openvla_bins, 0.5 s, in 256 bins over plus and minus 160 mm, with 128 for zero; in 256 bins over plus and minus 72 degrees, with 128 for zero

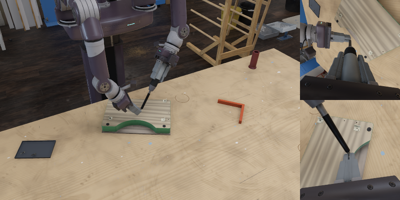R -57 49 1228, 60 51 62, 33 55 -77, 2. L 31 -98 1208, -43 89 12, 74 27 61, 32. Base. Camera 899, -1 -78 -62

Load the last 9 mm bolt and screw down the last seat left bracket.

129 125 129 128 128 128 0 128 128 128 128 128 128 60 128 128 128
